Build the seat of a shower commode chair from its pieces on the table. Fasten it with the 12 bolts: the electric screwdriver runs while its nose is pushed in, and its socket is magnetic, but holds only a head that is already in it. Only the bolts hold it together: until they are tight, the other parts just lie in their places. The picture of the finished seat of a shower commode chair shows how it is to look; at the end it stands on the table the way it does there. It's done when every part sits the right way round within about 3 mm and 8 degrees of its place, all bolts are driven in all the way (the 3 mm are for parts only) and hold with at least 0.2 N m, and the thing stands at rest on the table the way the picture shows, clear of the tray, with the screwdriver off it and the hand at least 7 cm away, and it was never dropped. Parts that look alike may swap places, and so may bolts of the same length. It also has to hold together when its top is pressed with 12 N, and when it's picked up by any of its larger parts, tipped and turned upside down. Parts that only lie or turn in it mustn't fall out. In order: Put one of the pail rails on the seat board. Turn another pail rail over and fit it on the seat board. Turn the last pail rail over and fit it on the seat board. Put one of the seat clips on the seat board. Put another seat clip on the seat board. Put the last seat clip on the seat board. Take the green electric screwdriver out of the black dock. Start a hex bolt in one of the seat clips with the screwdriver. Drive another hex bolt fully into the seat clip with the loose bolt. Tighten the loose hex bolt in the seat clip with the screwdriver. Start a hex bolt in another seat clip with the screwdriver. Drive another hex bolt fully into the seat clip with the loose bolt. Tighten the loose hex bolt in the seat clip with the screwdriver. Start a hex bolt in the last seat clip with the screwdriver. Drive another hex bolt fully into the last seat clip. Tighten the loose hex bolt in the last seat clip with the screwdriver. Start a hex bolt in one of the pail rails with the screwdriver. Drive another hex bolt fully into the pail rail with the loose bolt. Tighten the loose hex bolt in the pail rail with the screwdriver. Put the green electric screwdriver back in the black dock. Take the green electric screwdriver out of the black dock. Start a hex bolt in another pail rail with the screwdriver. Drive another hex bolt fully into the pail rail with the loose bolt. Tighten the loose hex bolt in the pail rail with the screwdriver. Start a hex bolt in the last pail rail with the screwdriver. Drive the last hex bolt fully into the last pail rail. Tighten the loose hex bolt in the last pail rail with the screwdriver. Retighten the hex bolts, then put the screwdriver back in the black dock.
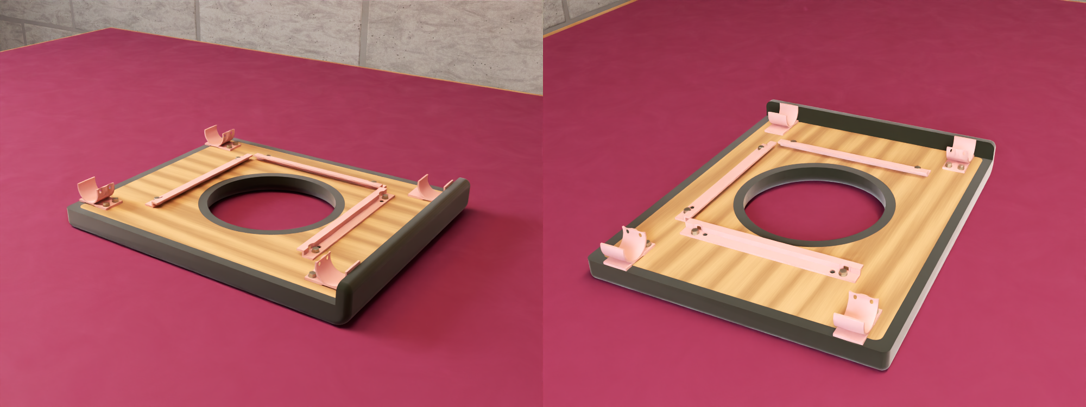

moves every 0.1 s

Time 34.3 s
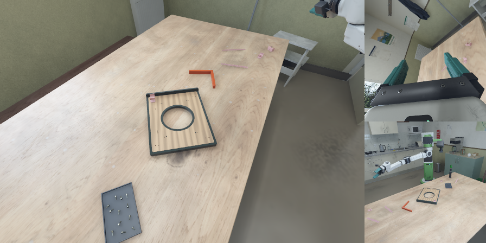C553 R624550434486519597566575495094e612546296 E475552

R479503484493480490500
R481507483492481491500
R484507481493482491500e501493501
R486507480493483492500
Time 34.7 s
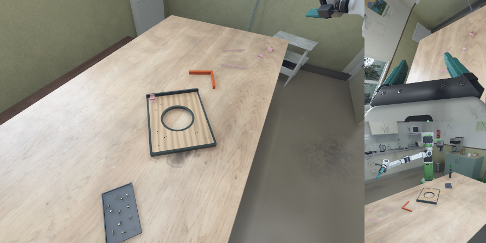C552 R615549431464532588575566507094e613539300 E475552

R489510481493485493500
R491507482493487494500
R494507483494490495500e501498500
R495506485495491496500
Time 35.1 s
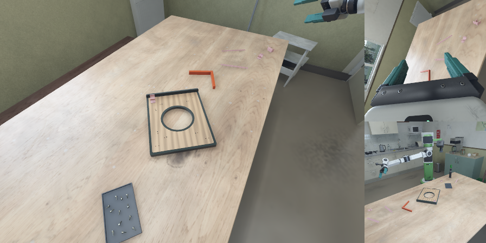C552 R612553423453543577579560514094e613537299 E475552

R496505488496493497500
R497502491497495498500
R499502494498497499500
R499500497
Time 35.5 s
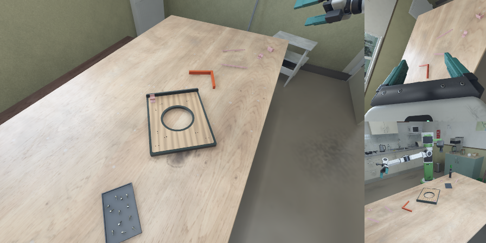C553 R612559416450547573579559517094e614541295 E475552

hold
hold
R500500500
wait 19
R497498498499499499500
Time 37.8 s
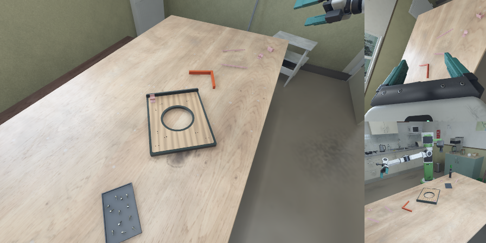C553 R612559415450547572579559517094e614541295 E475552

R492495495499496498500
R486492492498494497500
R481491487497492496500
R476490482496490495500
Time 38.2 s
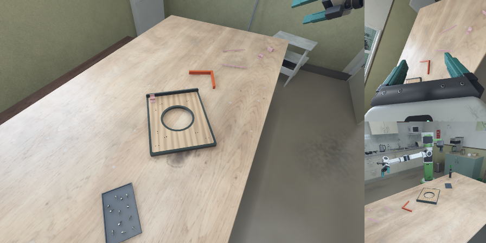C553 R606556412446551567580556521094e616539293 E475552

R473491476495489493500
R469492471493487491500
R470495464492486489500e511487490
R471498459491486488500
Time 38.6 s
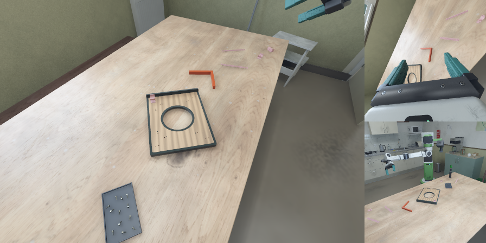C553 R594553400443564551582548531094e621534289 E475552

R475503454489487486500
R479509449488487484500
R484510446488488482500e513483485
R490513444488489481500
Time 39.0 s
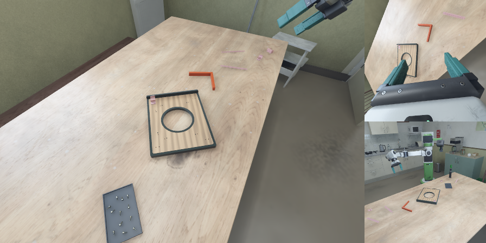C552 R581556385452583529584534542094e627526289 E475552

R495514445488491481500e510484485
R501513446488492481500
R505514448489493482500e508486486
R507512453491495483500
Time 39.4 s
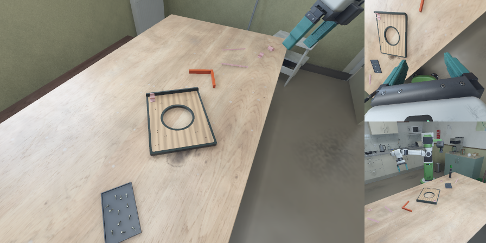C552 R580561362475596512587517546094e629518281 E475552

R509511458492496484500e506489489
R509508464493497486500
R508507471494497489500
R507505478496498492500
